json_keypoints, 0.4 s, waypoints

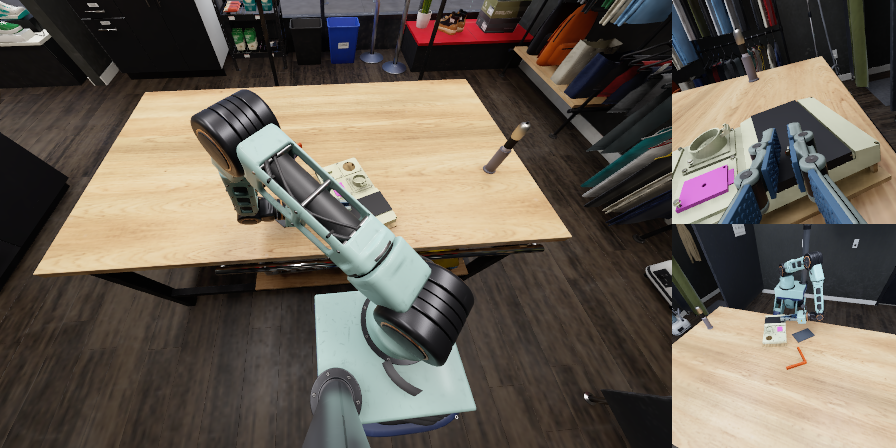R 386 68 840, 9 -98 -19, -100 -9 0, 12. Base. Camera -14 129 1427, 50 -5 -87, -9 -100 0
{"arm": {"points": [375.3, 185.9, 862.8, 401.8, 69.9, 840.3, 370.0, 67.0, 840.4]}, "base": [0.0, 0.0, 0.000]}

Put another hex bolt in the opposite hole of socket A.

{"arm": {"points": [379.8, 185.6, 852.0, 402.3, 68.8, 829.7, 370.6, 67.0, 829.7]}}
